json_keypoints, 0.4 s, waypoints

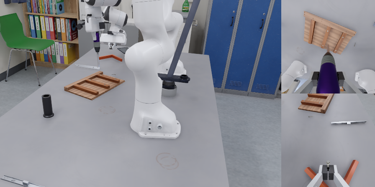R 468 -448 100, 0 72 -70, 100 -4 -5, 2. L 429 -34 272, -15 15 -98, -1 -99 -15, 35. Camera -71 1325 632, 15 -89 -44, -98 -19 5
{"right": {"points": [468.0, -533.9, 183.5, 456.7, -447.4, 100.4, 478.8, -448.4, 99.3]}, "left": {"points": [446.5, -52.5, 389.5, 428.4, -60.9, 268.1, 429.0, -7.0, 276.5]}}

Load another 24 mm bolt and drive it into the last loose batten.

{"right": {"points": [470.1, -453.2, 173.4, 458.6, -348.1, 115.5, 482.0, -348.7, 114.5]}, "left": {"points": [470.2, -68.1, 450.2, 465.1, -74.1, 330.1, 465.1, -53.8, 330.8]}}
